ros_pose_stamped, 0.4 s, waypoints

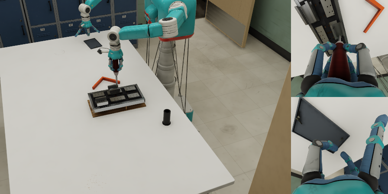R 541 -343 55, 0 0 -100, 12 -99 0, 13, tips 0 -14 111, 93 0 111, 0 13 111, -93 0 111. L 471 443 221, 1 -1 -100, 50 -86 1, 26, tips 0 21 122, 19 0 122, 0 -19 122, -19 0 122. Base. Camera 754 2011 1233, -22 -76 -61, -96 28 1
right_pose: {position: {x: 0.5407, y: -0.3427, z: 0.0553}, orientation: {x: 0.998, y: 0.061, z: 0.001, w: 0.001}}
right_gripper: {position: 0.0129}
right_thumb: {thumb_x: 0.0000, thumb_y: -0.0135, thumb_z: 0.1109}
right_index: {index_x: 0.0931, index_y: 0.0000, index_z: 0.1113}
right_middle: {middle_x: 0.0000, middle_y: 0.0128, middle_z: 0.1107}
right_ring: {ring_x: -0.0934, ring_y: 0.0000, ring_z: 0.1110}
left_pose: {position: {x: 0.4712, y: 0.4425, z: 0.2210}, orientation: {x: 0.965, y: 0.261, z: 0.004, w: 0.004}}
left_gripper: {position: 0.0260}
left_thumb: {thumb_x: 0.0000, thumb_y: 0.0206, thumb_z: 0.1221}
left_index: {index_x: 0.0195, index_y: 0.0000, index_z: 0.1221}
left_middle: {middle_x: 0.0000, middle_y: -0.0187, middle_z: 0.1219}
left_ring: {ring_x: -0.0185, ring_y: 0.0000, ring_z: 0.1217}
base: {forward: 0.0000, left: 0.0000, turn_left: 0.000}

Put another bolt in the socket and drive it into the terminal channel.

right_gripper: {position: 0.0130}
right_thumb: {thumb_x: 0.0000, thumb_y: -0.0136, thumb_z: 0.1108}
right_index: {index_x: 0.0962, index_y: 0.0000, index_z: 0.1082}
right_middle: {middle_x: 0.0000, middle_y: 0.0123, middle_z: 0.1111}
right_ring: {ring_x: -0.0966, ring_y: 0.0000, ring_z: 0.1079}
left_pose: {position: {x: 0.4709, y: 0.4433, z: 0.2100}, orientation: {x: 0.966, y: 0.259, z: 0.005, w: 0.005}}
left_gripper: {position: 0.0114}
left_thumb: {thumb_x: 0.0010, thumb_y: -0.0084, thumb_z: 0.1039}
left_index: {index_x: -0.0190, index_y: -0.0010, index_z: 0.0920}
left_middle: {middle_x: 0.0020, middle_y: 0.0202, middle_z: 0.0889}
left_ring: {ring_x: 0.0175, ring_y: -0.0010, ring_z: 0.0936}
base: {forward: 0.0007, left: 0.0000, turn_left: 0.000}
